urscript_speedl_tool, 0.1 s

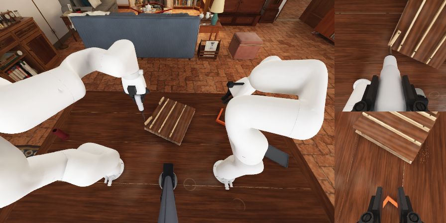R 354 552 490, -58 81 -4, -9 -2 100, 22. L -154 484 440, 0 100 0, 100 0 -3, 34. Camera 799, 0 81 59, 100 0 0

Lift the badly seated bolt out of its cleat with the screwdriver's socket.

speedl(in_tool([0.095, 0.015, 0.090, 0.43, -0.64, -0.92]), a=5) # right
rq_move(182) # right
speedl(in_tool([0.034, -0.136, -0.054, 0.00, 0.00, 0.00]), a=5) # left
rq_move(255) # left
